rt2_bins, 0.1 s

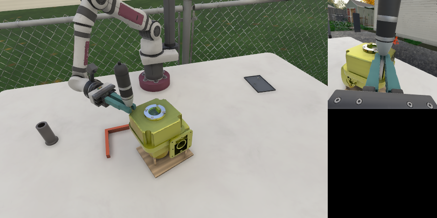R 431 -144 207, 74 67 -5, 67 -74 0, 9. Camera 866 -125 561, -74 15 -65, 22 97 -4

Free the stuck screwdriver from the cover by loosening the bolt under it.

0 128 128 128 128 128 128 180
